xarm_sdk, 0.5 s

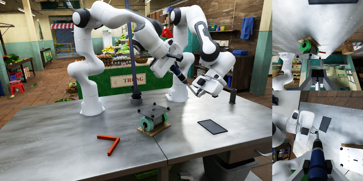R 490 93 362, 1 65 -76, 31 -72 -62, 31. L 489 246 198, 0 -69 -72, 100 0 0, 3. Camera 1300 -319 541, -92 23 -31, 25 97 -5
right.set_servo_cartesian([490.4, 93.2, 361.6, -140.9, -11.9, 13.6])
right.set_gripper_position(332)
left.set_servo_cartesian([489.1, 245.7, 198.0, 179.7, 43.6, 89.8])
left.set_gripper_position(29)

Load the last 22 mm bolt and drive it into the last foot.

right.set_servo_cartesian([489.8, 94.3, 360.0, -140.8, -12.0, 13.5])
right.set_gripper_position(0)
left.set_servo_cartesian([489.3, 240.7, 203.9, 179.6, 43.8, 89.6])
left.set_gripper_position(0)
